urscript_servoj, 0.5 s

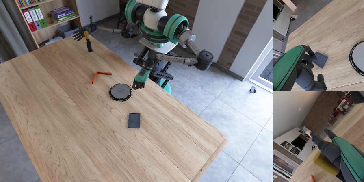R joints -1 23 54 86 116 -81 6, 393 -481 945, 39 92 7, 92 -39 8, 48, tips 69 87 87, 35 146 93, 6 154 101, -23 147 95, -49 123 81. L joints 56 74 -48 128 50 -77 61, 480 271 934, 1 0 -100, -99 -17 -1, 26, tips 16 -19 106, 16 -75 107, 6 -44 74, -10 -40 66, -21 -39 60. Torso joints 230. Base. Camera 1038 810 1774, -47 -47 -75, -72 70 1
servoj([-0.0212, 0.3974, 0.9413, 1.4996, 2.0186, -1.4055, 0.1126]) # right
rq_move(128) # right
set_thumb([0.069, 0.087, 0.087]) # right
set_index([0.035, 0.146, 0.093]) # right
set_middle([0.006, 0.154, 0.101]) # right
set_ring([-0.023, 0.147, 0.095]) # right
set_little([-0.049, 0.123, 0.081]) # right
servoj([0.9726, 1.2942, -0.8459, 2.2353, 0.8640, -1.3525, 1.0625]) # left
rq_move(186) # left
set_thumb([0.016, -0.019, 0.106]) # left
set_index([0.016, -0.075, 0.107]) # left
set_middle([0.006, -0.044, 0.074]) # left
set_ring([-0.010, -0.040, 0.066]) # left
set_little([-0.021, -0.039, 0.060]) # left
set_torso([0.230])
set_base([0.000, 0.000, 0.0000])

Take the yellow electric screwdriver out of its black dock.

servoj([-0.0626, 0.3107, 0.9252, 1.6343, 1.9958, -1.3624, 0.1392]) # right
rq_move(126) # right
set_thumb([0.069, 0.088, 0.086]) # right
set_middle([0.006, 0.157, 0.097]) # right
set_ring([-0.023, 0.148, 0.094]) # right
set_little([-0.050, 0.124, 0.081]) # right
rq_move(187) # left
set_ring([-0.010, -0.041, 0.065]) # left
